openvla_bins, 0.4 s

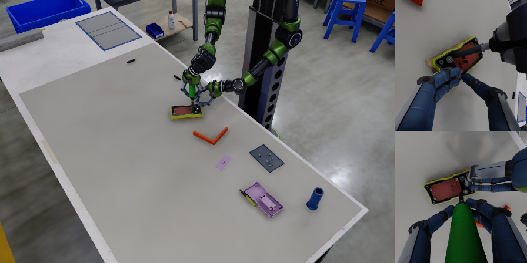R -28 -189 1669, 2 67 74, 99 6 -8, 19, tips 0 -18 145, 12 16 146, -12 19 146. L 11 -161 1749, -69 54 48, -66 -74 -12, 4, tips 0 11 145, 12 -10 147, -12 -10 147. Base. Camera 1995, 0 -69 -73

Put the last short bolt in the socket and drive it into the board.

127 129 129 128 128 128 9 128 128 128 128 128 128 128 128 128 128 128 128 128 128 128 8 128 128 128 128 128 128 128 128 128 128 128 128
